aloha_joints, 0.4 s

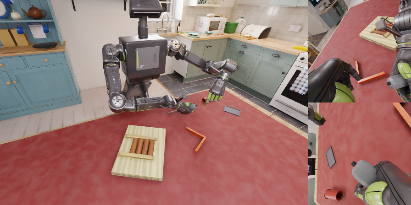R joints 54 12 -88 93 65 -27 113, 346 229 102, -45 89 -10, 66 25 -70, 0, tips 15 50 123, 16 60 124, 6 42 78, -10 38 74, -22 36 71. L joints 42 54 -26 104 89 -84 -18, 452 244 195, -13 -10 -99, -58 81 -1, 35, tips 15 -12 125, 15 -81 125, 7 -44 74, -10 -41 66, -21 -39 59. Torso joints 402. Base. Camera 946 -368 681, -72 37 -58, 43 90 3
[0.732, 0.941, -0.456, 1.811, 1.556, -1.459, -0.313, 0.37, 0.015, -0.012, 0.125, 0.015, -0.081, 0.125, 0.007, -0.044, 0.074, -0.010, -0.041, 0.066, -0.021, -0.039, 0.059, 0.942, 0.204, -1.534, 1.623, 1.135, -0.478, 1.971, 0.00, 0.015, 0.050, 0.123, 0.016, 0.060, 0.124, 0.006, 0.042, 0.078, -0.010, 0.038, 0.074, -0.022, 0.036, 0.071, 0.402, 0.000, 0.000, 0.000]

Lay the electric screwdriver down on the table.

[0.718, 0.944, -0.457, 1.830, 1.550, -1.450, -0.296, 0.37, 0.015, -0.012, 0.125, 0.015, -0.081, 0.125, 0.007, -0.044, 0.074, -0.010, -0.040, 0.065, -0.021, -0.039, 0.059, 0.946, 0.203, -1.534, 1.623, 1.132, -0.486, 1.976, 0.00, 0.016, 0.065, 0.117, 0.018, 0.048, 0.119, 0.006, 0.042, 0.073, -0.010, 0.040, 0.066, -0.021, 0.039, 0.060, 0.402, 0.000, 0.000, 0.000]
